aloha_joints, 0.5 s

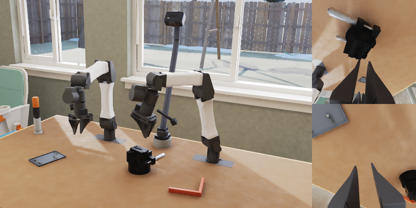R joints 5 0 98 71 82 -57, 353 -290 146, 17 15 -97, -88 47 -8, 29. L joints 40 14 74 79 75 -52, 326 66 185, 0 -34 -94, 100 -6 3, 17. Camera 1555 667 728, -87 -40 -28, -42 91 2
[0.692, 0.238, 1.288, 1.385, 1.309, -0.914, 0.22, 0.082, 0.003, 1.710, 1.246, 1.437, -0.993, 0.39]

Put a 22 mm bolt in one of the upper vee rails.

[0.450, -0.122, 1.575, 1.288, 1.114, -0.842, 0.22, 0.027, 0.373, 1.438, 1.272, 1.698, -1.202, 0.18]
